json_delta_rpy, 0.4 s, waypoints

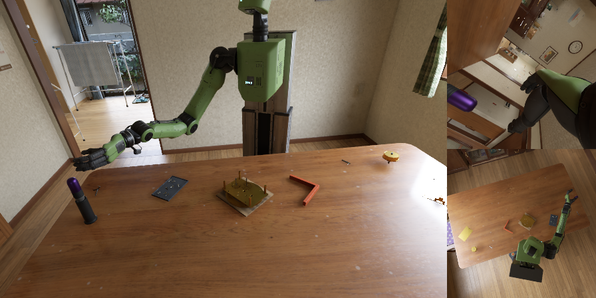R 714 -399 1047, 67 -74 0, 74 67 0, 81, tips 15 -1 124, 21 94 126, 4 94 125, -12 95 122. Base. Camera 1104 309 1440, -77 -38 -51, -41 91 -6

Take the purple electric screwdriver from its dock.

{"arm": {"position": {"x": 0.1, "y": 0.3, "z": -114.1}, "rotation": {"roll": 0.1, "pitch": 0.3, "yaw": 0.5}, "thumb": {"thumb_x": 0.1, "thumb_y": 0.1, "thumb_z": 0.0}, "index": {"index_x": 0.2, "index_y": 0.5, "index_z": 0.1}, "middle": {"middle_x": 0.0, "middle_y": 0.3, "middle_z": 0.1}, "ring": {"ring_x": 0.0, "ring_y": 0.2, "ring_z": 0.0}}}
